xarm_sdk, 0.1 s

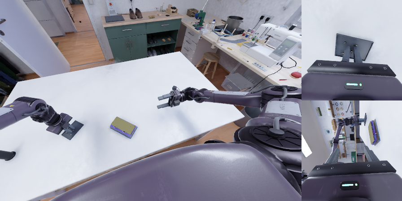R 432 -187 169, 0 100 1, 0 1 -100, 78. L 519 392 19, 0 0 -100, 82 -58 0, 11. Base. Camera 125 -24 660, 56 -19 -81, -33 -95 0
right.set_servo_cartesian([432.5, -186.6, 168.9, -89.6, 0.0, 0.0])
right.set_gripper_position(600)
left.set_servo_cartesian([518.7, 391.6, 18.7, 179.9, 0.0, 54.8])
left.set_gripper_position(87)
base.move(0.0, 0.0, 0.0)

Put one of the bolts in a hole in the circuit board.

right.set_servo_cartesian([432.5, -186.5, 168.9, -89.6, 0.0, 0.0])
left.set_servo_cartesian([518.5, 391.8, 15.9, 179.8, -0.1, 54.8])
